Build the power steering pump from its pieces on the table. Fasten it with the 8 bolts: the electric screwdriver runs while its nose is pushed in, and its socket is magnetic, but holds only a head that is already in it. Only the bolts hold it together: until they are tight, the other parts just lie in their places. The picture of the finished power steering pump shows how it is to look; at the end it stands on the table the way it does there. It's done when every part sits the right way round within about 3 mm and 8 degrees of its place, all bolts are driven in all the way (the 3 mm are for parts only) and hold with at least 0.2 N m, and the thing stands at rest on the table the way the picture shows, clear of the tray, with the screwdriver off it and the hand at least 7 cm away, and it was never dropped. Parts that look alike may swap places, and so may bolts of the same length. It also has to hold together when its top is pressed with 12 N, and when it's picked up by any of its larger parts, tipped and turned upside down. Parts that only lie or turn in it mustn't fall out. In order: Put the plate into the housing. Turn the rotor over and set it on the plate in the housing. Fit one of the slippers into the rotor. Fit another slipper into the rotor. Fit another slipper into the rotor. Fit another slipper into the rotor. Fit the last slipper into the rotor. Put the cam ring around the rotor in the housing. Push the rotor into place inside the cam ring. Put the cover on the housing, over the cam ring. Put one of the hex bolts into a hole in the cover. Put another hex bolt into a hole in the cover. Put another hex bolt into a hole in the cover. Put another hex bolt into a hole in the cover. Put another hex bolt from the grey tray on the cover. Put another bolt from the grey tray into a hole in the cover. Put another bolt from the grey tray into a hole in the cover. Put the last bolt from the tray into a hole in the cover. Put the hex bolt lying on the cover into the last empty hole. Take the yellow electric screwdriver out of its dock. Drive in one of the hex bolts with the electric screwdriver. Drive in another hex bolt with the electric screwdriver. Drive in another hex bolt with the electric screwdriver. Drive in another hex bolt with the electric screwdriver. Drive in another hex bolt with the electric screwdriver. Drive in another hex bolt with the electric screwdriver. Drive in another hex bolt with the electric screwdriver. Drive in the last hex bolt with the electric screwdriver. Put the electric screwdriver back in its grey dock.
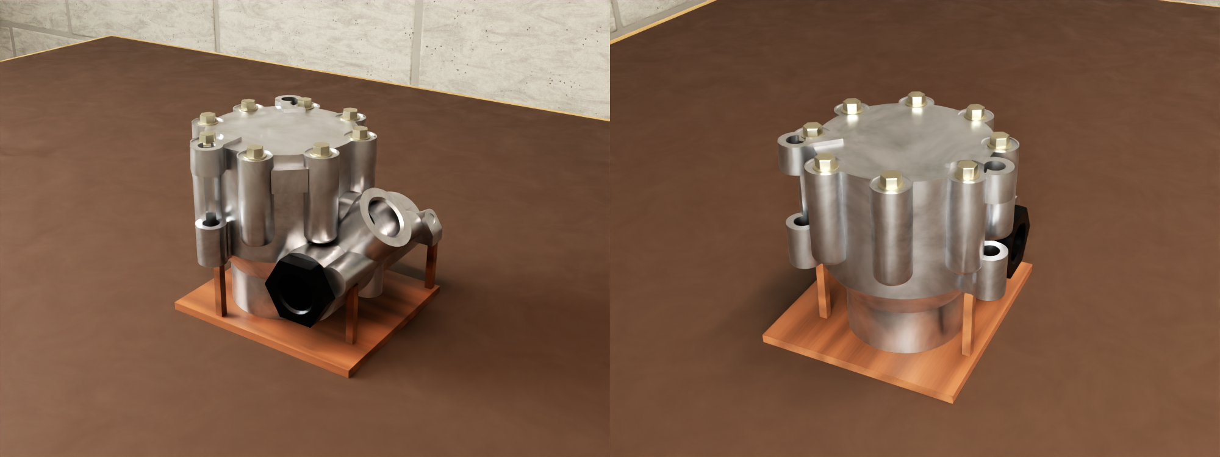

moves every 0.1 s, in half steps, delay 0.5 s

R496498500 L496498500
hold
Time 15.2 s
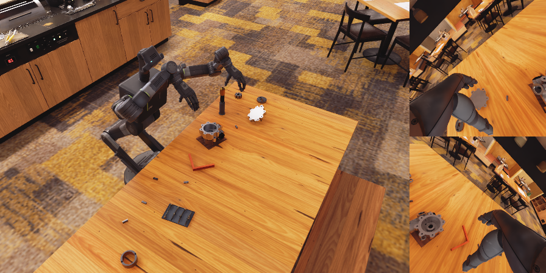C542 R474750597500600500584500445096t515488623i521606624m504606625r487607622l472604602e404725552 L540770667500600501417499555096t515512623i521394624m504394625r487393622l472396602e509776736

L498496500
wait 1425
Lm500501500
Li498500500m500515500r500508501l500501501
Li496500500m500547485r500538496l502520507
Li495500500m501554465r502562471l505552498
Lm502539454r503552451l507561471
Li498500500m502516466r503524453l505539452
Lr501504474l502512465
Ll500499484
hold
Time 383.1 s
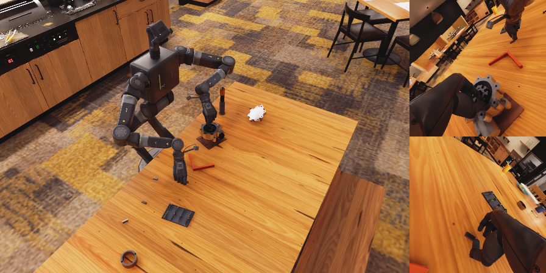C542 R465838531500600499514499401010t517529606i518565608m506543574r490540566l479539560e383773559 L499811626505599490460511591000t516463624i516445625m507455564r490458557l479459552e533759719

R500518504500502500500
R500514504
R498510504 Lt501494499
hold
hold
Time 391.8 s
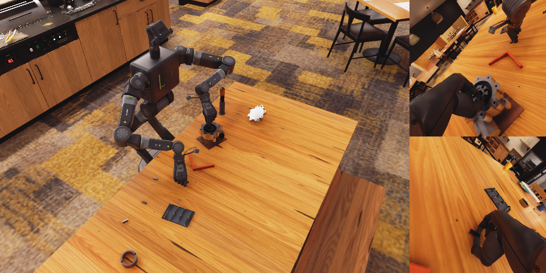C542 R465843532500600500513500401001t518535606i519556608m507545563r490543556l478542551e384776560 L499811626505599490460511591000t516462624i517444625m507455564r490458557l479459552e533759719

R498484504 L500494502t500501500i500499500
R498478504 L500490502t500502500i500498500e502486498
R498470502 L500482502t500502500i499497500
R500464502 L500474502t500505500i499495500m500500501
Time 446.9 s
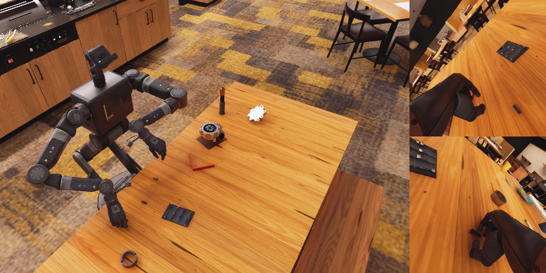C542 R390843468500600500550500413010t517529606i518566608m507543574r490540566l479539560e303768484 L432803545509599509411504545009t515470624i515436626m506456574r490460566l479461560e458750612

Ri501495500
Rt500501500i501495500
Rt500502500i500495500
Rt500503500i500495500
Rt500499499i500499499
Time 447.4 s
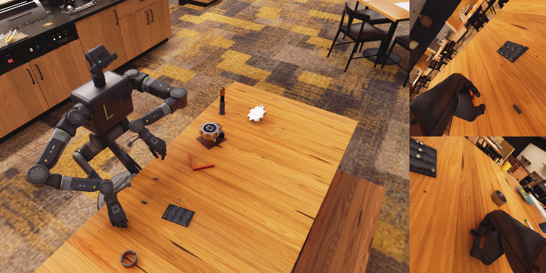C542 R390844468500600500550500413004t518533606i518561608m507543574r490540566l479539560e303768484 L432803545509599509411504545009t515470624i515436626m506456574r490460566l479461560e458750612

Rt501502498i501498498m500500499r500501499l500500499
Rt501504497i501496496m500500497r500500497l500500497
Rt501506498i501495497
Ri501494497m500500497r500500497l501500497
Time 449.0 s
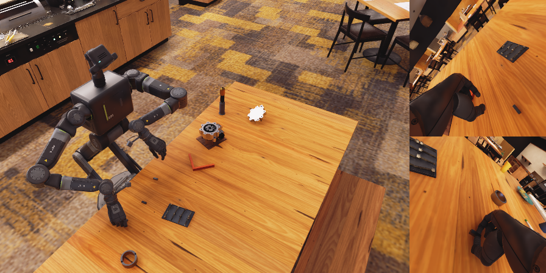C542 R390844468500600500550500413000t518536606i519555608m507544564r490541557l479540552e303768484 L432803545509599509411504545009t515470624i515436626m506456574r490460566l479461560e458750612

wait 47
R500494502 L500480504e500474498
R500492502 L502456504e502438498
R500486502 L512446511498492508500e507426512
R500480502 L523460517495484518500
R500470502 L535476524493476526500e524488549
R500466504t501505498 L541492528491474530500
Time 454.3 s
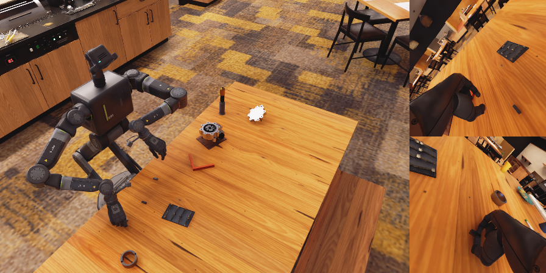C542 R390844468500600500550500413000t518536606i519555608m507545563r490543556l478542551e303768484 L432803545509599509411504545009t515470624i515436626m506456574r490460566l479461560e459749612

R500458504 L543498528491472530500
R500448504 L541500528491472528500
R513456515500500496500 L539500528491472528500
R533476530502498492500 L539498530491470528500
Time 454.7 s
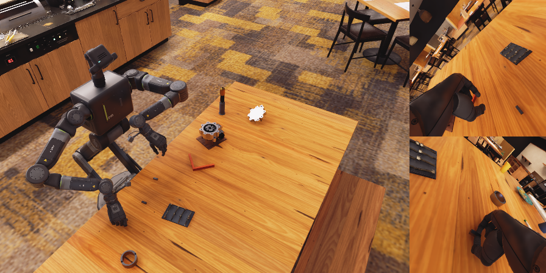C542 R390841468500600500550500413000t518536606i519555608m507545563r490543556l478542551e303766484 L434795547501600507408498539009t515470624i515436626m506456574r490460566l479461560e461740617

R554492549505496488500 L541498530489470528500
R567496561505496484500 L539500530489470526500
R573498569505496482500 L539502530489470526500
R579498574505494482500e554544500 L537500528489470526500
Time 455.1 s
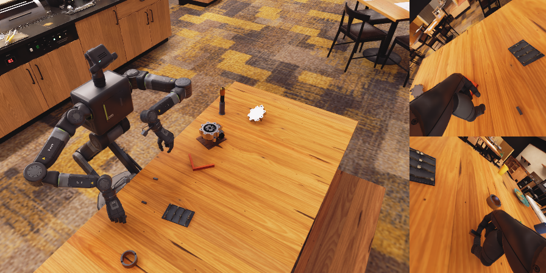C542 R391833468500600499550499413000t518536606i519555608m507545563r490543556l478542551e301763483 L442794552481598499404482522009t515470624i515436626m506456574r490460566l479461560e466744629

R577494574505494482500 L539500528489470524500e506512552
R577490576505494480500 L539500528489470524500
R573488575505494480500 L539500530489468524500
R571488577505492480500 L535502532489468524500e498528554
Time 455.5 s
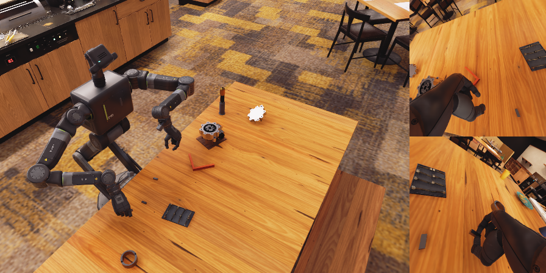C542 R402831478509600502551498414000t518536606i519555608m507545563r490543556l478542551e309770484 L449794557465593487406465504009t515470624i515436626m506456574r490460566l479461560e468748641

R569486577505492480500 L535502532489468524500
R564484579507492480500t500505498 L535502530487468521500
R562480583507492480500e555534521 L537502528487468521500
R560476583507492480500 L533502528487468519500
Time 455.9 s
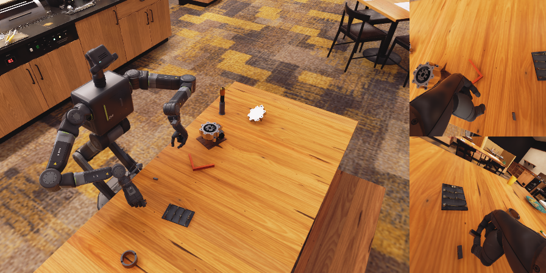C542 R417830492521598506554494416000t518536606i519555608m507545563r490543556l478542551e320779485 L456794561454584471414450489009t515470624i515436626m506456574r490460566l479461560e469751651

R560474583507492480500 L519514513489472518500
R558474585507492480500 L500528494491478514500
R558472585507492480500e557528531 L483538477496488508500
R556472585509492480500 L477534473
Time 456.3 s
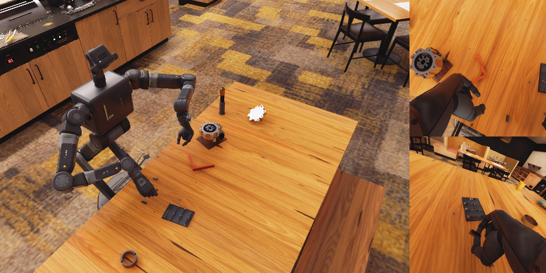C542 R431828508533594512558490419000t518536606i519555608m507545563r490543556l478542551e330786489 L463795566450574454428436475009t515470624i515436626m506456574r490460566l479461560e468756662

R554470587509490480500 L481522479
R550468590509490480500e552526540
R544468586507490480500
R536470578507492482500
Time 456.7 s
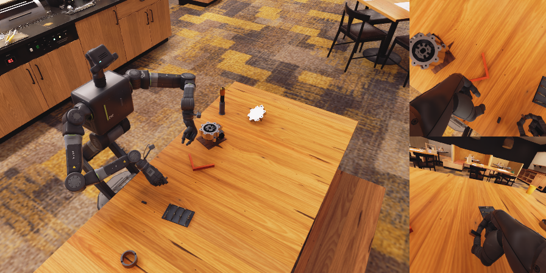C542 R444823525544588518560486422000t517536606i519555608m507545563r490543556l478542551e341793495 L467798567452564441440426469009t515470624i515436626m506456574r490460566l479461560e467760665

R525476561507492486500t501505498
R520478549507494488500e527508521
R511486529
R503492512
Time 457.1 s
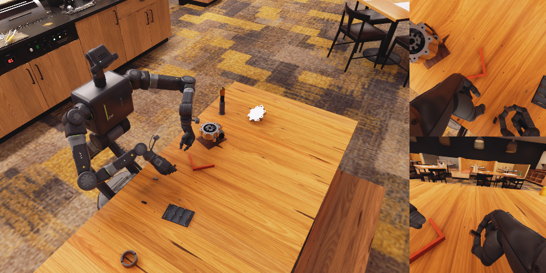C542 R455817542553581526563483425000t517536606i519555608m507545563r490543556l478542551e352798502 L464802563452564440441426468009t515470624i515436626m506456574r490460566l479461560e467762662

hold
hold
R498498500
hold
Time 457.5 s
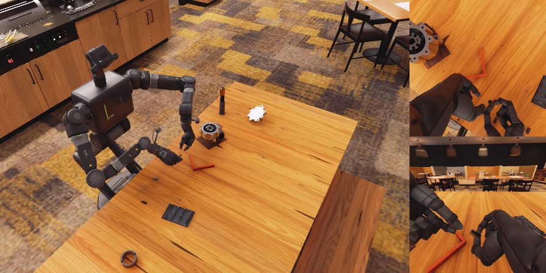C542 R461812554559574532565480427000t518536606i519555608m507545563r490543556l478542551e357800507 L464802563452564440441426468009t515470624i515436626m506456574r490460566l479461560e467762662

hold
hold
hold
hold
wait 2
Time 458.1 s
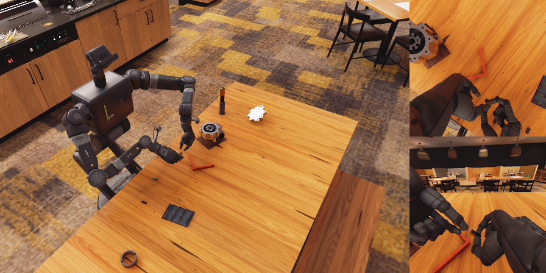C542 R461812555559574532565480427000t518536606i519555608m507545563r490543556l478542551e357800507 L464802563452564440441426468009t515470624i515436626m506456574r490460566l479461560e467762663

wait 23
L496500494500498502500
L495506484502494508500
L493510478502492510500
L491512478502492508500
L489512481
L489510485
L490506492
hold
L496500500
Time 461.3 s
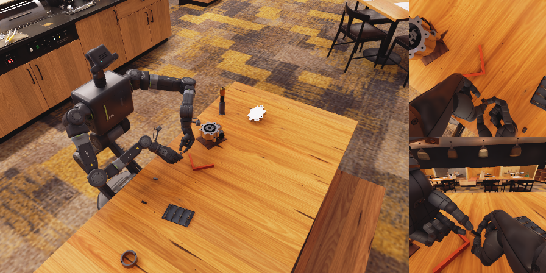C542 R461812555559574532565480427000t518536606i519555608m507545563r490543556l478542551e357800507 L463804560451562439446423465009t515470624i515436626m506456574r490460566l479461560e467763659

hold
Lt500496500i501505500
L498498500
Lt500496500i501506500
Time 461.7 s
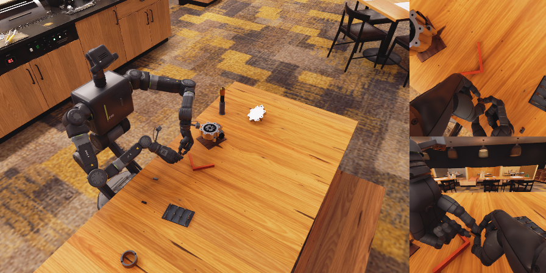C542 R461812555559574532565480427000t518536606i519555608m507545563r490543556l478542551e357800507 L462806558451562438447423465009t515470624i515436626m506456574r490460566l479461560e467764657

Lt499496500i500505500
Li500506500
Lt500496500i500501499
Lt501497499i501505498
Lt501493498i501509497m500500497r500500497l500500498
L498498500t501494498l501500497
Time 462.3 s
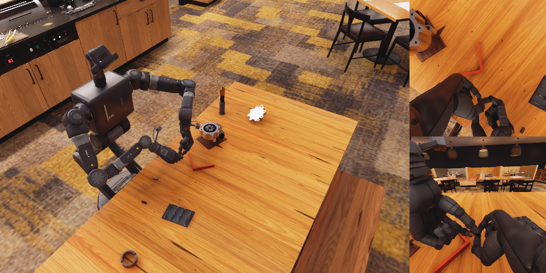C542 R461812555559574532565480427000t518536606i519555608m507545563r490543556l478542551e357800507 L462806558451562438447423465002t515466624i516441626m506456574r490460566l479461560e467764657

Lm500500497r500500497
Lt500493498m500500497r500500497l501500497
Lm500500497r500500497
Lm500500497r500500497l500500498
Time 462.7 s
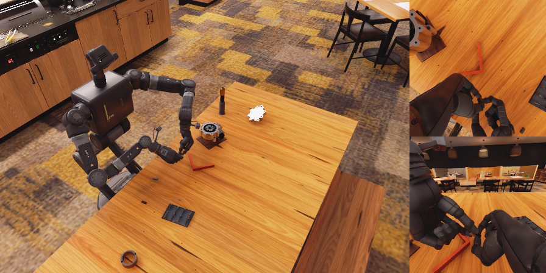C542 R461812555559574532565480427000t518536606i519555608m507545563r490543556l478542551e357800507 L462806558451562438447423465000t515465624i516442626m506456574r490460566l479461559e467764657

Lt501493498m500500497r500499498l500499498
Lm500500497r500499498
hold
Lm500500498r499499499l500499499
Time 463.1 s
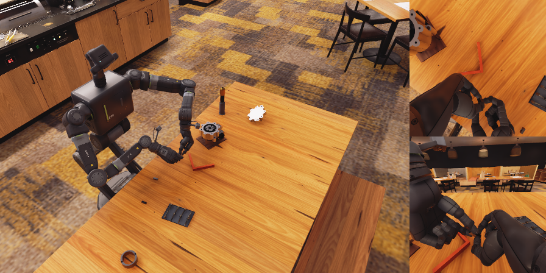C542 R461812555559574532565480427000t518536606i519555608m507545563r490543556l478542551e357800507 L462806558451562438447423465000t515465624i516443626m506456569r490460561l480461556e467764657

hold
Lr500499499
Lr500499499
hold
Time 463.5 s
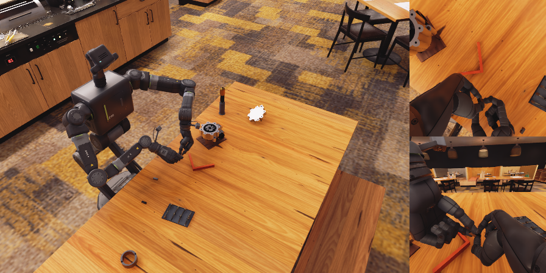C542 R461812555559574532565480427000t518536606i519555608m507545563r490543556l478542551e357800507 L462806558451562438447423465000t515465624i516443626m506456566r490459559l479460553e467764657

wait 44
Rt500503499i500496498
Rt500501500i500499500
R500498502t500499500i500501500
Rt500498500i500502500
R496496500t500497500i500502499
R490492494t500497501i500503500
R481486487t500494500i499508500m500499504r500498502l500499501 L500494502
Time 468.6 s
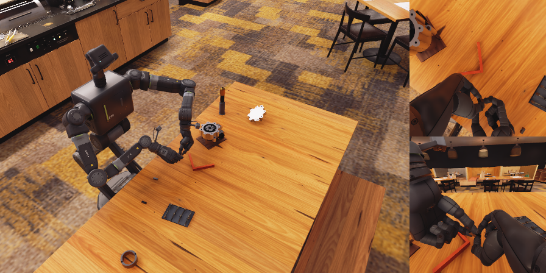C542 R461812555559574532565480427000t518535606i519555608m507545563r490543556l478542551e357800507 L462806558451562438447423465000t515465624i516443626m507456564r490458557l479459552e467764657

R469478481t500497500m500498507r500498506l500498505 L504490506
R459470476m500498507r500500505l500499504 L509482514
R457460474m500500506r500500503l500499503 L515474525
R463460478498496500500m500501504r500500502l500500502e476474467 L519472531500502498500
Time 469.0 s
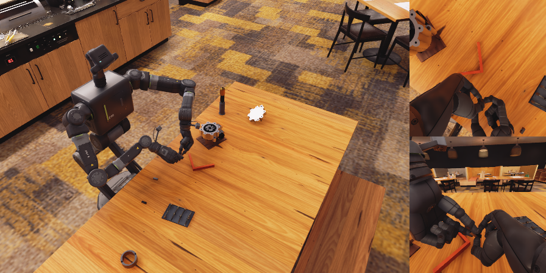C542 R461811555559574532565480427003t517533606i519557608m507545563r490543556l478542551e357800507 L462806558451562438447423465000t515465624i516444626m507456564r490458557l479459552e467764657

R475462485494488500500m500501503r500499504l501499504 L520480535504508492500
R482466491490478502500r500499504 L522490539509514486500i501507498
R486464493488470501500 L524494543513520481500
R484460491486466501500l500500501 L528494549515524479500
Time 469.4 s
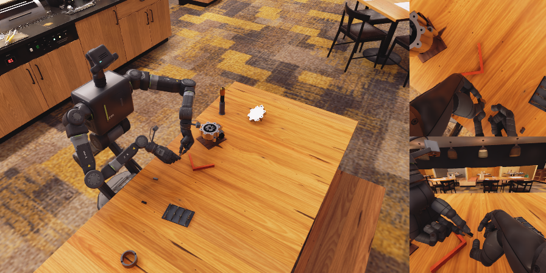C542 R455807551559574532565480427010t517529606i518565608m507543570r490541561l478540555e352798502 L463804559451562438447423465000t515465624i516444626m507456564r490458557l479459552e467763659

R482462491484464501500 L528492551515526477500e501474526
R480466493482462501500 L527492555515526477500
R482472495482462501500 L527494557515526475500
R482480493484462501500 L527494557515524475500
